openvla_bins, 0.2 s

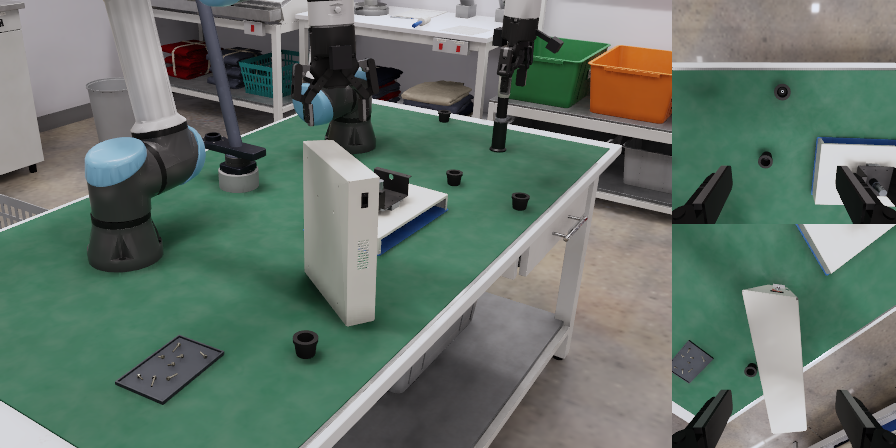R 1 -183 1245, 5 96 29, 96 -13 25, 85. L 396 -311 1635, -1 91 42, -56 34 -75, 85. Camera 704, 1 -90 -43

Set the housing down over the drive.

125 127 129 125 113 123 254 128 128 128 128 128 128 255
